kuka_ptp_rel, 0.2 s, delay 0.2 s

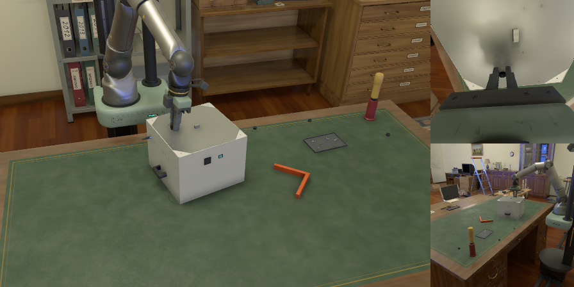R joints -21 22 -4 95 -7 64 99, 535 130 206, 3 -13 -99, 98 21 0, 15. Torso joints 430. Base. Camera 1854 -133 1065, -78 24 -57, 28 96 2

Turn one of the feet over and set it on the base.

PTP_REL {A1 4.00, A2 -1.78, A3 1.12, A4 -0.03, A5 5.92, A6 1.18, A7 -5.66}
GRIP(0.0)
